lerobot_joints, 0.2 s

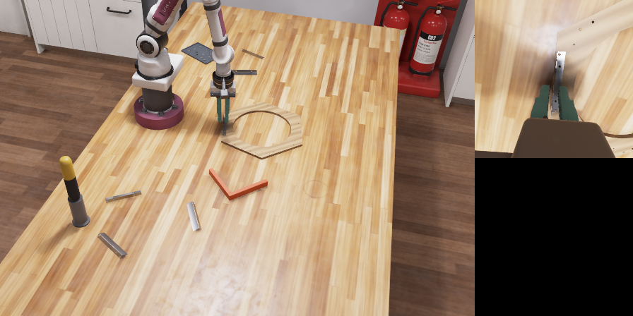R joints 3 23 145 -4 14 -107, 234 -11 44, 0 0 -100, 98 21 0, 12. Camera 603 -1361 1107, -17 73 -66, 97 25 2
{"j1.pos": 2.7, "j2.pos": 23.1, "j3.pos": 144.6, "j4.pos": -4.2, "j5.pos": 14.1, "j6.pos": -107.4, "grip.pos": 15}

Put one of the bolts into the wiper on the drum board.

{"j1.pos": 2.7, "j2.pos": 21.9, "j3.pos": 144.4, "j4.pos": -4.4, "j5.pos": 15.8, "j6.pos": -108.1, "grip.pos": 15}
